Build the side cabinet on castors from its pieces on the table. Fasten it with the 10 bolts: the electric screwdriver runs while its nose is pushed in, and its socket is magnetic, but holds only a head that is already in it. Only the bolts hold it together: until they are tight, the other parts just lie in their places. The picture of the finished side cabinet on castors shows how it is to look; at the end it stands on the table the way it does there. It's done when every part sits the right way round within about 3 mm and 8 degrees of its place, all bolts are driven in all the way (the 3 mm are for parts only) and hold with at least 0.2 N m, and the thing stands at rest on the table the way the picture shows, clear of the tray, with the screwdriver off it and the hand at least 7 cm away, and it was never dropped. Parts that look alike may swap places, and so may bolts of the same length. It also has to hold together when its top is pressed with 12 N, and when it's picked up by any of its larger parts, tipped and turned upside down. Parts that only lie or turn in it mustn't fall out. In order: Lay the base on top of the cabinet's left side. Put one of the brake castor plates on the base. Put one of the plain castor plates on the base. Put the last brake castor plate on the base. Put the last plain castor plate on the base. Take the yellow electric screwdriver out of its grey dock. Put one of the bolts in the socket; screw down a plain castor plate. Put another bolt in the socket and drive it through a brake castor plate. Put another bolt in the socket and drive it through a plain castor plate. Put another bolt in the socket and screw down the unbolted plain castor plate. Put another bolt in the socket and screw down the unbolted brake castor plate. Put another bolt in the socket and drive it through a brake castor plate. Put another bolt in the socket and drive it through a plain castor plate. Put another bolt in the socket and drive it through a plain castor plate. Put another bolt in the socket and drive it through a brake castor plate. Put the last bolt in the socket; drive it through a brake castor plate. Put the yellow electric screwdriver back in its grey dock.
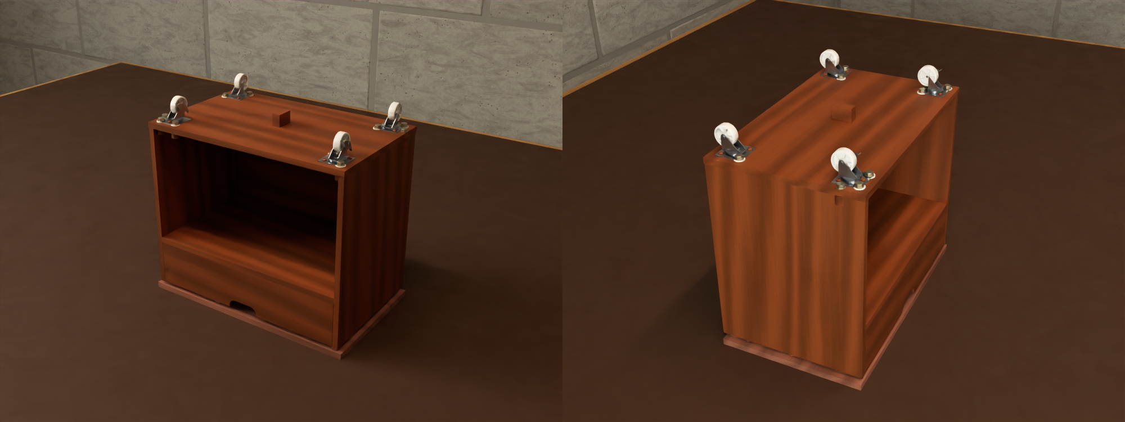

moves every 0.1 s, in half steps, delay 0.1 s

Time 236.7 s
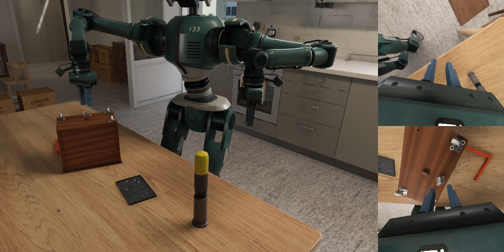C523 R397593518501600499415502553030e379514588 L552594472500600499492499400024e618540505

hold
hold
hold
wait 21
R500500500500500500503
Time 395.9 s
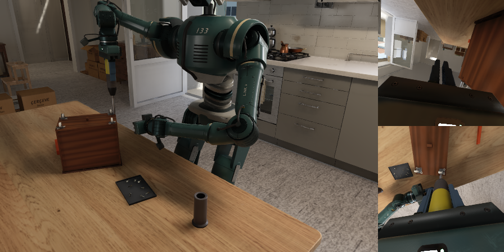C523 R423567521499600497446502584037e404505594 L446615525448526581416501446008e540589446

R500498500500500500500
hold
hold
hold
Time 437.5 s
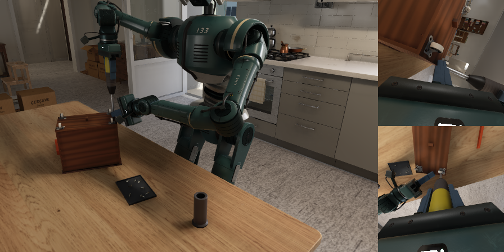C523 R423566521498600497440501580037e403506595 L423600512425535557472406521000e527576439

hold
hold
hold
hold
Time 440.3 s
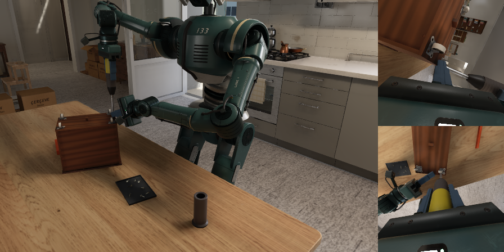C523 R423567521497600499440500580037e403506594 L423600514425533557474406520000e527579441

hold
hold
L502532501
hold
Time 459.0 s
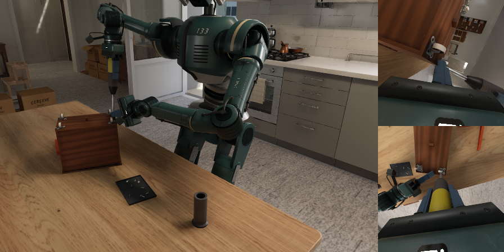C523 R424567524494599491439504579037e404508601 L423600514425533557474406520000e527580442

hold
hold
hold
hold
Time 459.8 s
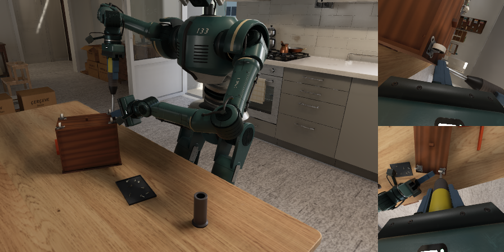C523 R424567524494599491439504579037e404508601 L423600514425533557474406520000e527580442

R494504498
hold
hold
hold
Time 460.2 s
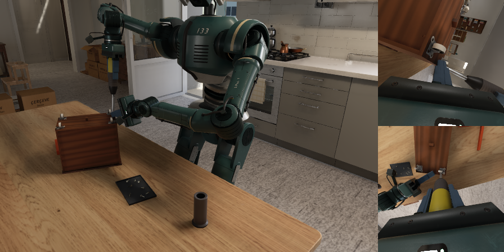C523 R424567524494599491439504579037e404508601 L423600514425533557474406520000e527580442

hold
hold
hold
hold
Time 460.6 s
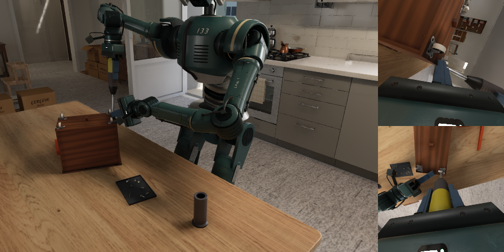C523 R424567524494599491439504579037e404508601 L423600514425533557474406520000e527580442

hold
L503534499
hold
hold
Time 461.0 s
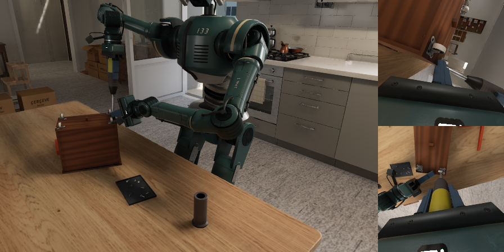C523 R424567524494599491439504579037e404508601 L423600514425533557474406520000e527580442

hold
hold
hold
hold
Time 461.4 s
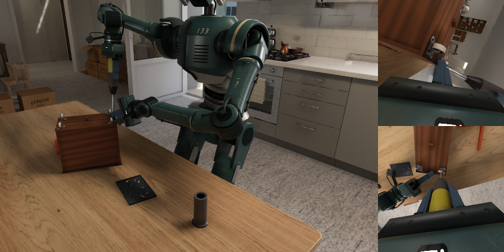C523 R424567524494599491439504579037e404508601 L423600514425533557474405520000e527580442

L504532499
L504530499
L504528499
hold
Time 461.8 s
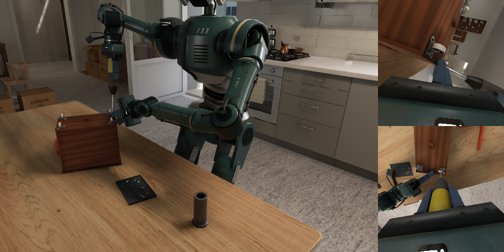C523 R424567524494599491439504579037e404508601 L423600514425533557474406521000e527580442

L503526499
L504524499
L504522499
hold
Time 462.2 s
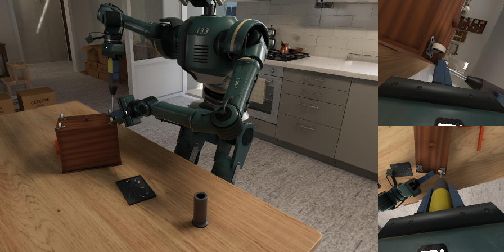C523 R424567524494599491439504579037e404508601 L423600514425534557473406521000e527580442

L504520499
hold
hold
hold
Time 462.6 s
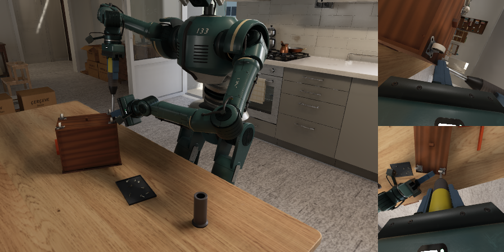C523 R424567524494599491439504579037e404508601 L423600514425534557473406521000e527580442

hold
hold
hold
hold
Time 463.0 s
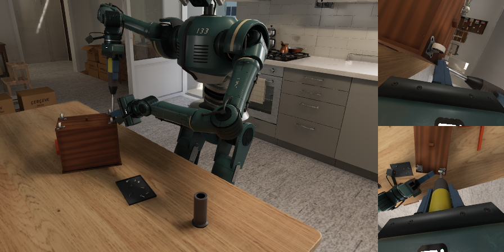C523 R424567524494599491439504579037e404508601 L423600514425534557473406521000e527580442

hold
hold
hold
hold
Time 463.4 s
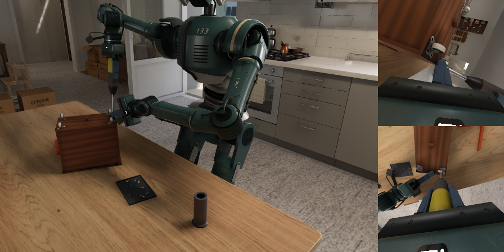C523 R424567524494599491439504579037e404508601 L423600514425534557473406521000e527580442

hold
hold
hold
hold
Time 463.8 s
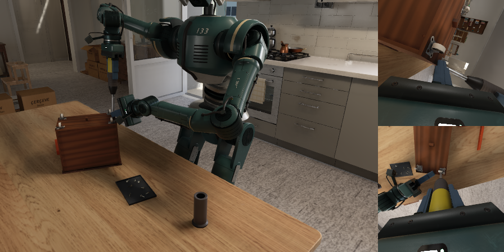C523 R424567524495599491439504579037e404508601 L423600514425534557473406521000e527580442

hold
hold
hold
hold
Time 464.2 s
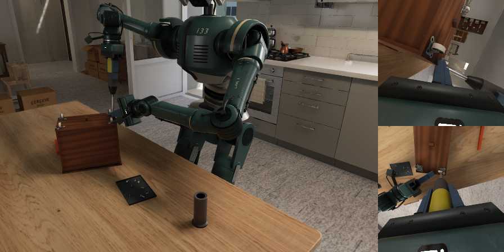C523 R424567524495600492439504579037e404508600 L423600514425534557473406521000e527580442

hold
hold
hold
hold
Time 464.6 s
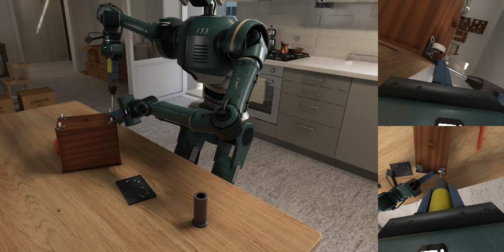C523 R424567524495600492439504580037e404508600 L423600514425534557473406521000e527580442

L504512499
L504502499
L506490502503500492500
L509476505509502492500
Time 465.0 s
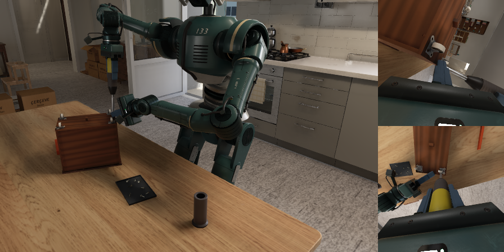C523 R424567524496600492440504580037e404508600 L423600514426536557471407521000e527580442

L525474521523502487500
L551484542539504477500
L568496556548506470500
L575506561552508465500
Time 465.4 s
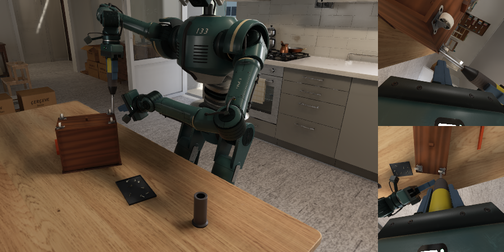C523 R424567524496600492440504580037e404508600 L431596520432532566459409502000e530580441

L577512561555508461500
L573516560553510461500
L570522561550512458500
R499504502 L566530560547514454500
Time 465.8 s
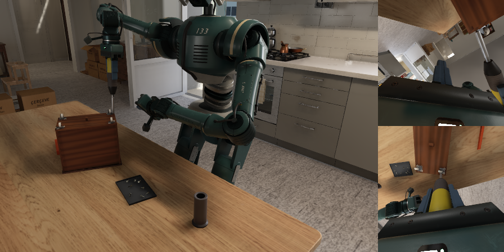C523 R424567524496600492440504580037e404508600 L448599534445521581433431472000e537585443

L535542547545516454500
L489552528543518453500
L454550510541518453500
L439542499537518453500
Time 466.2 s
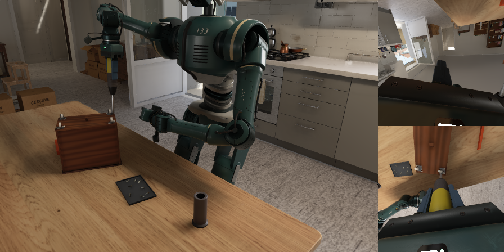C523 R424567524496600492440504580037e404509600 L452608542461509592411470465000e540596454

L445534494528516461500
L458524494518512472500
L474516496509506484500
hold
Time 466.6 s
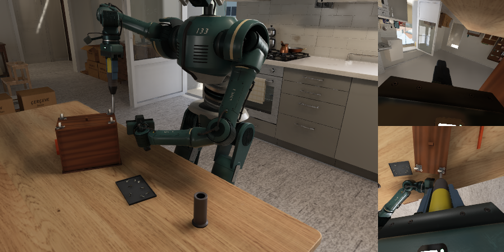C523 R424567524497600493439504580037e404508600 L441615542472499596404501472000e526598464

hold
hold
hold
hold
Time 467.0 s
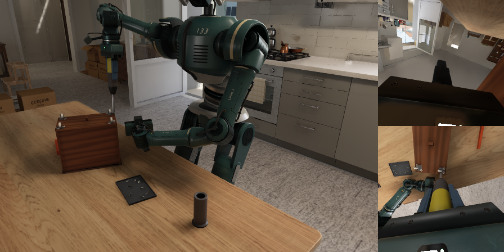C523 R424567524496600493439504579037e404508600 L441615541472499596404502472000e525598465

hold
hold
hold
hold
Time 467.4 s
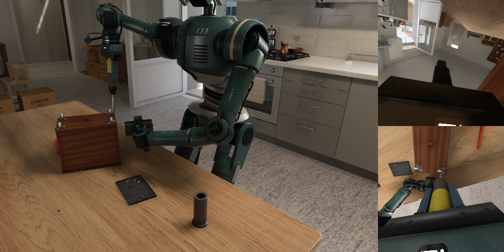C523 R424567524497600493439504579037e404508600 L441615541472499596404502472000e525598465

hold
hold
hold
hold
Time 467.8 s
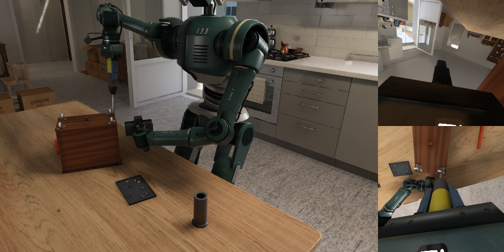C523 R424567524496600493439504580037e404508600 L441615541472499596404502472000e525598465

hold
hold
hold
hold
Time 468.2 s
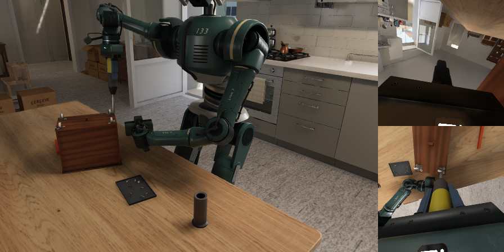C523 R424567524496600493439504580037e404508600 L441615541472499596404502472000e525598465

hold
hold
hold
hold
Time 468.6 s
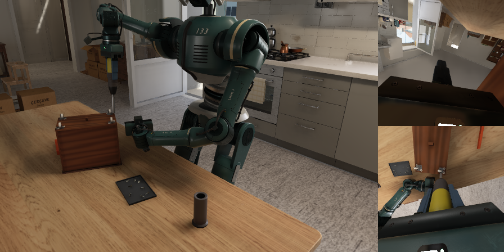C523 R424567524497600493439504580037e404508600 L441615541472499596404502472000e525598465

hold
hold
hold
hold
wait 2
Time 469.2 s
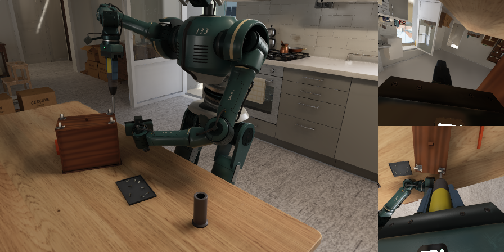C523 R424567524497600493439504580037e404508600 L441615541472499596404502472000e525598465

hold
hold
hold
hold
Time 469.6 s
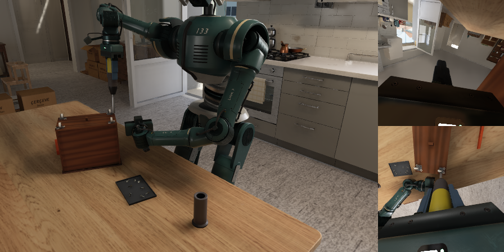C523 R424567524497600493439504580037e404508600 L441615541472499596404502472000e525598465

hold
hold
hold
hold
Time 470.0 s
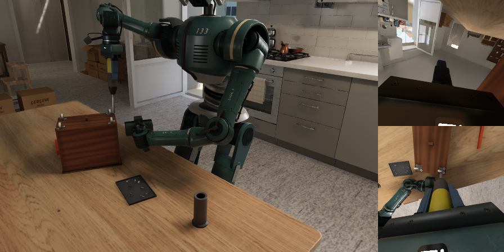C523 R424567524497600493439504580037e404508600 L441615541472499596404502472000e525598465

hold
hold
hold
hold
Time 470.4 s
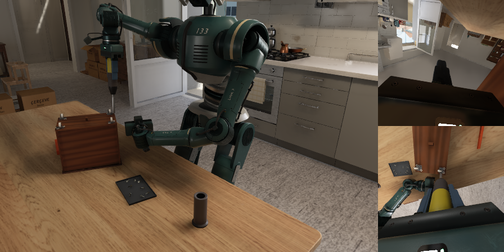C523 R424567524497600493439504580037e404508600 L441615541472499596404502472000e525598465

hold
R497502497502500501500
R497502497503500499500
R497502495504500499500
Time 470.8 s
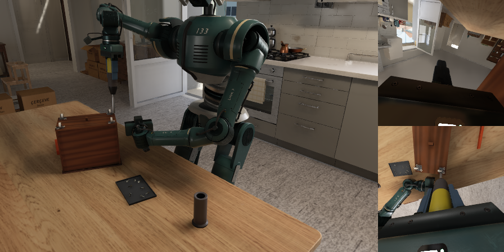C523 R424567524497600493439503579037e404508600 L441615541472499596404502472000e525598465

R497500495504500499500
R497500495504500499500
R497502497504500499500
R497502497504500499500
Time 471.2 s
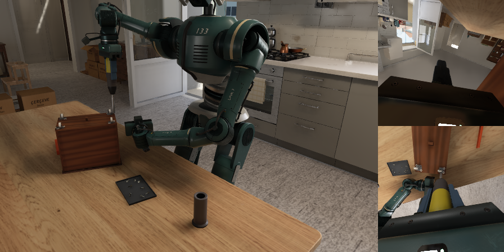C523 R423567523498600496440502580037e403508597 L441615541472499596404502472000e525598465

R497502497504500499500
R497502497504500499500
R497502497
hold
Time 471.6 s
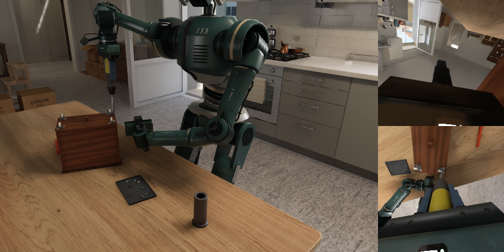C523 R423567522500600499439501580037e403507595 L441615541472499596404502472000e525598465

R498502499502500501500
hold
hold
hold
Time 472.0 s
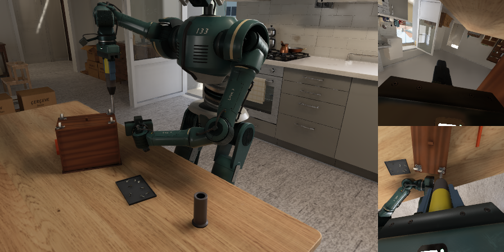C523 R422567522500600500439500580037e403507595 L441615541472499596404502472000e525598465

hold
hold
hold
hold
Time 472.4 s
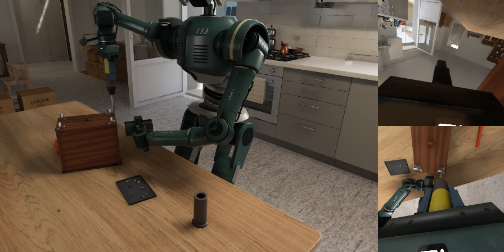C523 R422567522500600500439500580037e403507595 L441615541472499596404502472000e525598465

hold
hold
hold
hold
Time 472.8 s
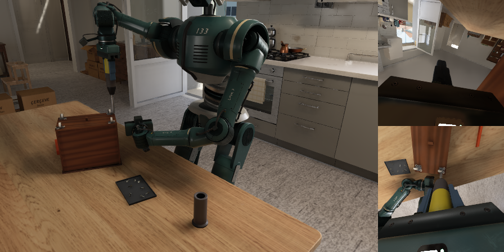C523 R422567522500600500439500580037e403507595 L441615541472499596404502472000e525598465

hold
hold
hold
hold
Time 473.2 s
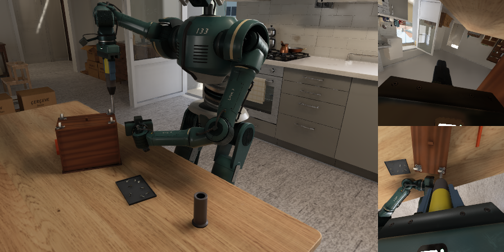C523 R423567522500600500439500580037e403507595 L441615541472499596404502472000e525598465

hold
hold
hold
hold
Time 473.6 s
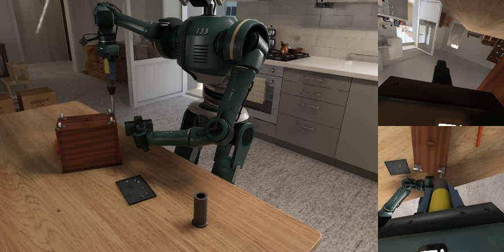C523 R423567522500600500439500580037e403507595 L441615541472499596404502472000e525598465

hold
hold
hold
hold
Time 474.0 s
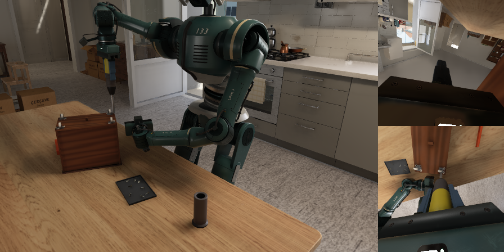C523 R423567522500600500439500580037e403507595 L441615541472499596404502472000e525598465

hold
hold
hold
hold
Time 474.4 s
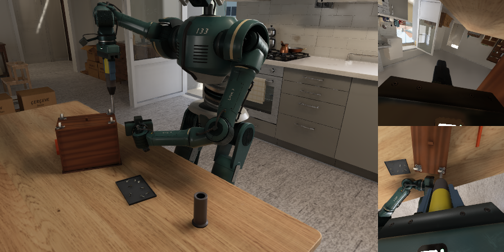C523 R422567522500600500439500580037e403507595 L441615541472499596404502472000e525598465

hold
hold
hold
hold
